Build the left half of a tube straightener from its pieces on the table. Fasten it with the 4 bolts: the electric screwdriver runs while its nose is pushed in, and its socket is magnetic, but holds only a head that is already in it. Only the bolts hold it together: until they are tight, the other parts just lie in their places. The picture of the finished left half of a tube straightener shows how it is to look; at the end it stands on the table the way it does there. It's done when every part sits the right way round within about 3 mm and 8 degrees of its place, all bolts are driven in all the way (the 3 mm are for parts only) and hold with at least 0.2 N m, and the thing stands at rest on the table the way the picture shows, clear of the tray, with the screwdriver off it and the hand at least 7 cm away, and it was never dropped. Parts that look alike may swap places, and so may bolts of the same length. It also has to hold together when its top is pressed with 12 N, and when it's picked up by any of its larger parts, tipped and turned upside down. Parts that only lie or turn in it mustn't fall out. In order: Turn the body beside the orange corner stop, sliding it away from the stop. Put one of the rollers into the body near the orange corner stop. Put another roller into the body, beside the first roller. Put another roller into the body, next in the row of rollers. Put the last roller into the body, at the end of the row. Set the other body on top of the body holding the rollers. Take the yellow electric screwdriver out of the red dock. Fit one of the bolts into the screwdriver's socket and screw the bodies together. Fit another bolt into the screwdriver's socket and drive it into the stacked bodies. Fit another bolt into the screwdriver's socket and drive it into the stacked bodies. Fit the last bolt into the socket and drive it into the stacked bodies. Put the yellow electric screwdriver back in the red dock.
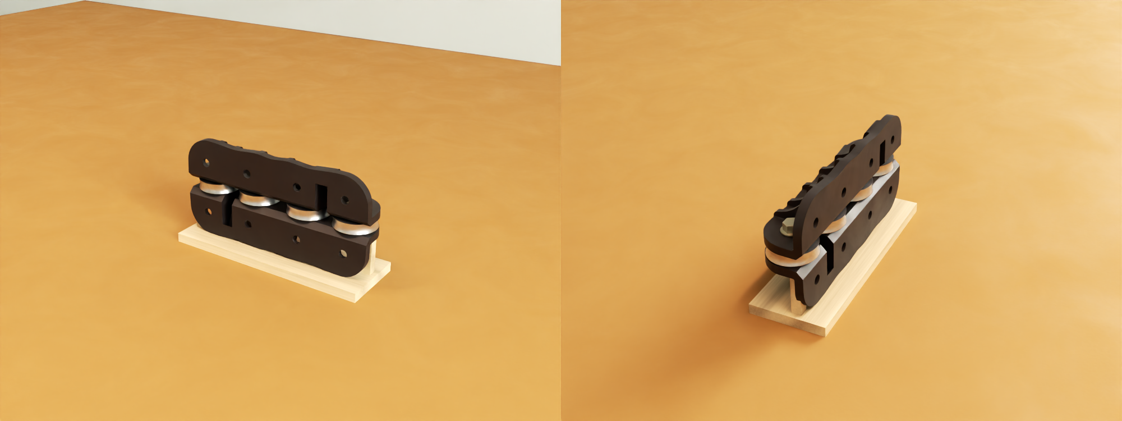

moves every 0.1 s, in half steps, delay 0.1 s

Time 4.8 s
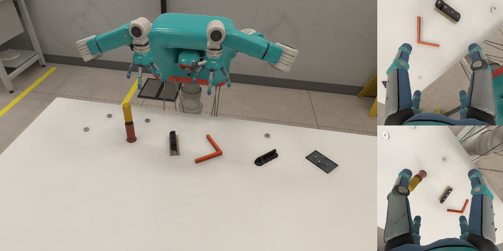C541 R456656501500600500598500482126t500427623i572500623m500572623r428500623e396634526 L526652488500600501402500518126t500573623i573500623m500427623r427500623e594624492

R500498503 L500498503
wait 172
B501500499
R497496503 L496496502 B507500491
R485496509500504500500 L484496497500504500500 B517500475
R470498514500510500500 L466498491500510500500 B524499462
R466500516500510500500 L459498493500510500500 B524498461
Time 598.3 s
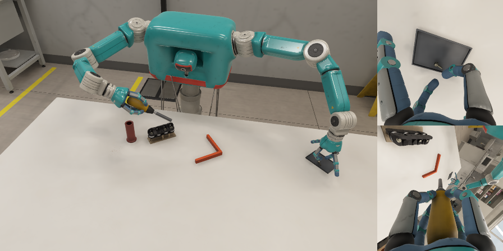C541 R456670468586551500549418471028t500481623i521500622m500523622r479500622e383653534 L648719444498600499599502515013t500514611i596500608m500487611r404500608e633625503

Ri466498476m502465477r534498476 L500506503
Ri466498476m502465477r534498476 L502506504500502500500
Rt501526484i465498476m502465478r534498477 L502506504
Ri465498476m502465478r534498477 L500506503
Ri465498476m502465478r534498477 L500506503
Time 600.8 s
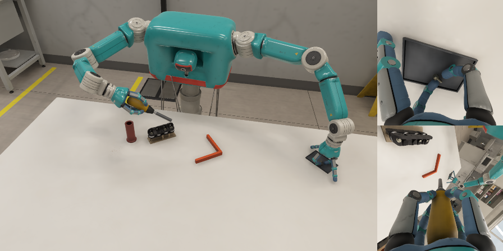C541 R456670468586551500549418471028t500481623i521500622m500523623r479500622e383653534 L650728445499600499599502514013t500514611i596500608m500487611r404500608e632631501

Ri465498476m502465478r534498477 L500496503m500499500
Ri465498476m502465478r534498477
Ri465498476m502465478r534497477
Ri465498476m502465478r534497477 L500498500
Ri465498476m502466478r534497477
Ri465498476m502466478r534497477
Ri465498476m502466478r534497477
Ri465498476m502466478r534497477 L499498502
Ri465497476m502466478r534497477
Ri465497476m502466478r534497477 L497500500m500499501
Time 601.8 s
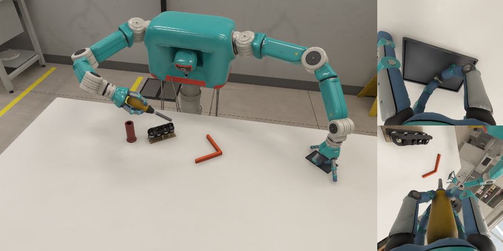C541 R456670468586551500549418471028t500481623i521500622m500523622r479500622e383653534 L650728445499600499599502514013t500513611i596500608m500487610r404500608e632631501

Ri465497476m502466478r534497477 Lt500495500m500504501
Ri465497476m502466478r534497477
Ri465497476m502466478r534497477 Lm500504501
Ri465497476m502466478r534497477 L502500501t500495500m500504500
Ri465497476m502466478r534497477 Lm500504500
Ri465497475m502466478r534497477 Lm500501500
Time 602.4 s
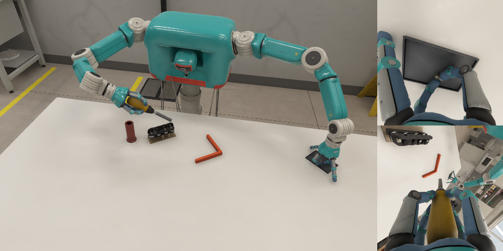C541 R456670468586551500549418471028t500481623i521500622m500523622r479500622e383653534 L650728445498600499599502514003t500508611i596500608m500492611r404500608e632631501

Ri465497475m502466478r534497477 Lt500499498i499500501m500504497r501500501
R502496501i465497475m502466478r534497477 Lt500496496i495500504m500509493r503500503
Ri465497475m502466478r534497477 Lt500494495m500512491r505500504
Ri465497475m502466478r534497477 L502494501i495500504m500510492r505500504
Ri465497475m502466478r534497477 L502488501i495500504m500510493r505500504
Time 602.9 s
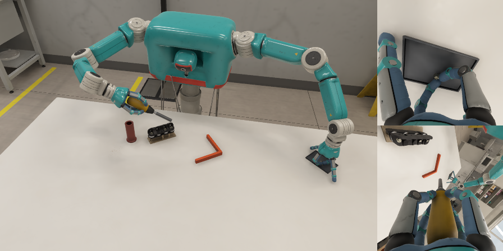C541 R456670468586551500549418471028t500481623i521500622m500523622r479500622e383653534 L650728445498600499599502514000t500506610i593500611m500493610r406500610e632632501

Ri465497475m502466478r534497477 L500480503i495500504r505500504
Ri465497475m502466478r534497477 L500476503i494500504r505500504
Ri465497475m502466478r534497477 L500474503i494500504r506500504
Ri465497475m503466478r534497477 L502476501i494500504r506500504
Ri465497475m503466478r533497477 Li494500503r506500504
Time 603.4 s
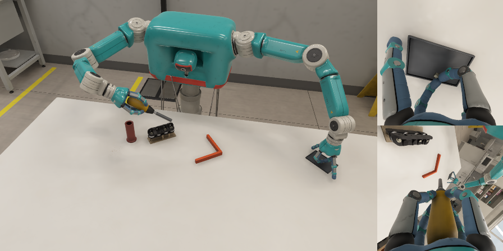C541 R456670468586551500549418471028t500481623i521500622m500523622r479500622e383653534 L650724445499600499599501514000t500506610i586500616m500494610r413500616e632629502

Ri465497475m503466478r533497477 L500492503i494500503r506500503
Ri465497475m503466478r533497477
Ri465497475m503466478r533497477 Li495500502
Ri465497475m503466478r533497477 Lr503500502
Rt501526483i465497475m503466478r533497477 Lr504500502
Ri465497475m503466478r533497477
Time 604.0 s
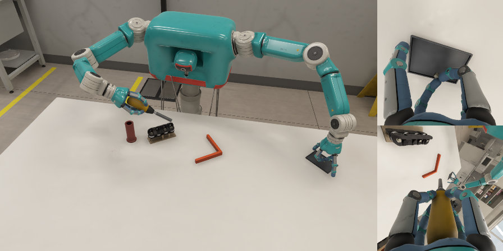C541 R456670468586551500549418471028t500481623i521500622m500523622r479500622e383653534 L650723445499600499599501514000t500506610i576500621m500494610r421500621e633628503

Ri465497475m503466478r533497477 Lr501500500
Rt501525484i465497475m503466478r533497477 Lr501500500
Ri465497475m503466478r533497477
Ri465497475m503466478r533497477
Ri465497475m503466478r533497477
Ri465497475m503466478r533497477
Ri465497475m503466478r533497477
Ri465497475m503466478r533497477
Ri465497475m503466478r533497477
Ri465497475m503466478r533497477
Ri465497475m503466478r533497477
Ri465497475m503466478r533497477
Ri465497475m503466478r533497477
Ri465497475m503466478r533497477
Ri465497475m503466478r533497477
Ri465497475m503466478r533497477
Ri465497475m503466478r533497477
Ri465497475m503466478r533497477 Lt500494495
Ri465497475m503466478r533497477
Ri465497475m503466478r533497477
Ri465497475m503466478r533497477
Ri465497475m503466478r533497477
Ri465497475m503466478r533497477
Ri465497475m503466478r533497477
Ri465497475m503466478r533497477
Ri465497475m503466478r533497477
Ri465497475m503466478r533497477
Ri465497475m503466478r533497477
Ri465497475m503466478r533497477
Ri465497475m503466478r533497477
Ri465497474m503466478r533497477
Ri465497474m503466478r533497477 L499486502500502500500t500495497m500508495
Ri465497475m503466478r533497477 L496466502500504500500t500496497m500506496
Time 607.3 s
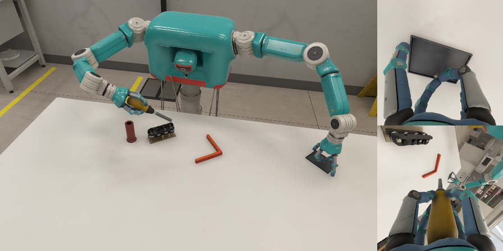C541 R456670468586551500549418471028t500481623i521500622m500523623r479500622e383653534 L650723445499600499599501514000t500506610i576500621m500494610r425500622e633628503

Ri465497475m503466478r533497477 L483454502500518500500t500497498m500505497
Ri465497475m503466478r533497477 L463458504500542500500t500498498m500504497
Ri465497475m503466478r533497477 L449468505500558500500i501500500r498500499
Ri465497475m503466478r533497477 L445476507500562500500i503500499r497500499
Ri465497475m503466478r533497477 L444480506500564500500i504500499m500503498r496500498
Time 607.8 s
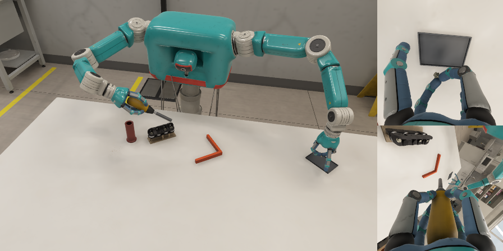C541 R456670468586551500549418471028t500481623i521500622m500523623r479500622e383653534 L643714446499600500599501486000t500506610i576500621m500494611r425500622e635622507

Ri465497475m503466478r533497477 L445484507500564500500i504500498r496500498
Ri465497475m503466478r533497477 L445486507502562501500t500498499i503500498r496500498
Ri465497475m503466478r533497477 L447486505500562503500i503500498r496500498
Ri465497475m503466478r533497477 L447484505499562502500
Ri465497475m503466478r533497477 L447484505500562500500i503500499m500502498r498500499
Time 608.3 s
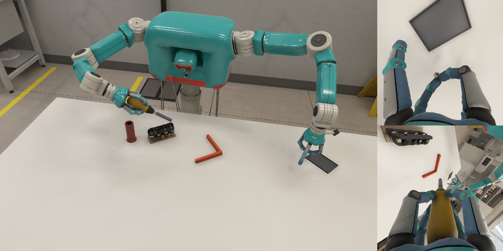C541 R456670468586551500549418471028t500481623i521500622m500523623r479500622e383653534 L626710447498600501570502429000t500506611i581500619m500494611r419500619e635619509

Ri465497475m503466478r533497477 L445484507500562500500i502500499r498500499e492488494
Ri465497475m503466478r533497477 L444484506500562500500
Ri465497475m503466478r533497477 L444484506500562500500m500503499
Ri465497475m503466478r533497477 L447486505500562500500
Ri465497475m503466478r533497477 L447484505499564502500i501500499r499500499
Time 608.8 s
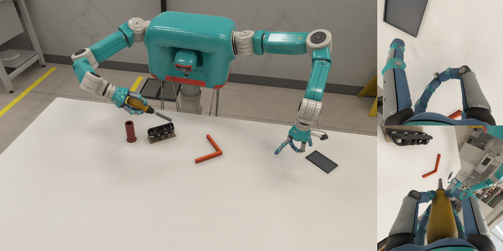C541 R456670468586551500549418471028t500481623i521500622m500523623r479500622e383653534 L613707448500600501525501403000t500506610i583500618m500493611r417500618e633617507

Ri465497475m503466478r533497477 L445484507500564500500m500504498
Ri465497475m503466478r533497477 L442484507500562500500
Ri465497475m503466478r533497477 L444484506500562500500
Ri465497475m503466478r533497477 L447484505502562501500
Ri465497475m503466478r533497477 L447484505502562501500e484492482
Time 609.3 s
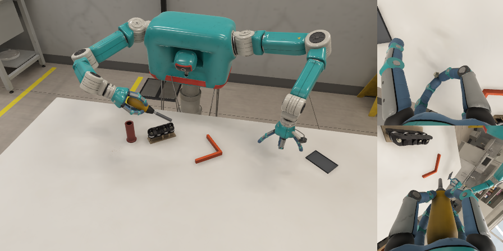C541 R456670468586551500549418471028t500481623i521500622m500523623r479500622e383653534 L598704449500600501466501406000t500506611i584500617m500494611r416500617e631617504

Ri465497475m503466478r533497477 L445484507500562500500
Ri465497475m503466478r533497477 L445484507499562502500
Ri465497475m503466478r533497477 L445486507500562500500
Ri465497475m503466478r533497478 L447484505500562500500
Ri465497475m503466478r533497478 L445484504500562500500
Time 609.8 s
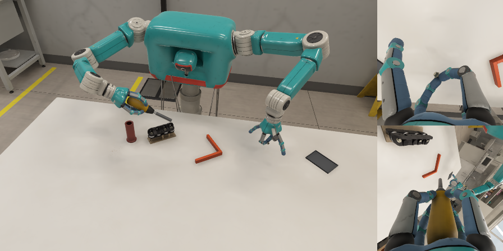C541 R456670468586551500549418471028t500481623i521500622m500523623r479500622e383653534 L583701451501600501420501440000t500506611i584500617m500494611r416500617e626616499

Ri465497475m503466478r533497477 L444484506499562502500e475492477
Ri465497475m503466478r533497477 L445484507499562502500
Ri465497475m503466478r533497477 L447484505500562500500
Ri465497475m503466478r533497478 L448486507500562500500
Ri465497475m503466478r533497478 L445484507500562500500
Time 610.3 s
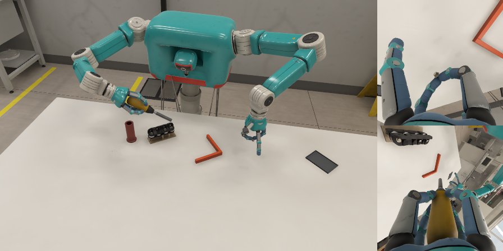C541 R456670468586551500549418471028t500481623i521500622m500523623r479500622e383652534 L567697452501600500400501501000t500506611i584500617m500494611r416500617e618615491

Ri465497475m503466478r533497478 L445482507500562500500
Ri465497475m503466478r533497477 L445484507500564500500e467494478
Ri465497475m503466478r533497477 L445486507500564500500
Ri465497475m503466478r533497478 L445486507500562500500
Ri465497475m503466478r533497478 L445486507500562500500
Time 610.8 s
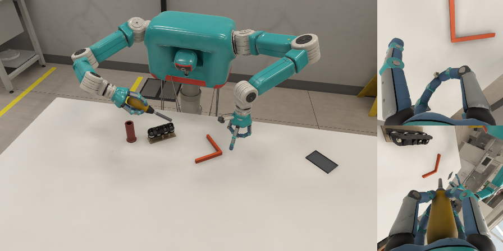C541 R456670468586551500549418471028t500481623i521500622m500523623r479500622e383653534 L553694453501600499414501552000t500506611i584500617m500494611r416500617e611614486

Ri465497475m503466478r533497478 L445486507500562500500
Ri465497475m503466478r533497477 L444486506502562501500
Ri465497475m503466478r533497477 L445486504500562503500e460496483
Ri465497475m503466478r533497477 L447486505499562502500
Ri465497475m503466478r533497477 L447484508500562500500
